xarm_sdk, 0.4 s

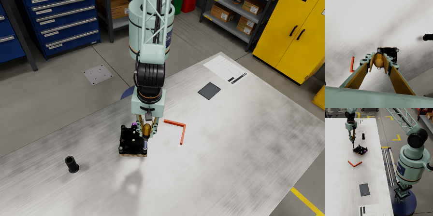R 421 -691 215, 0 0 -100, -91 -41 0, 32. Base. Camera 683 -1148 1011, -26 59 -76, 86 51 9
arm.set_servo_cartesian([421.0, -690.9, 215.5, 179.8, 0.1, -65.7])
arm.set_gripper_position(155)
base.move(0.0, 0.0, 0.0)

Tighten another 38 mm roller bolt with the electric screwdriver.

arm.set_servo_cartesian([426.9, -704.1, 235.8, 179.9, 0.1, -65.7])
arm.set_gripper_position(0)
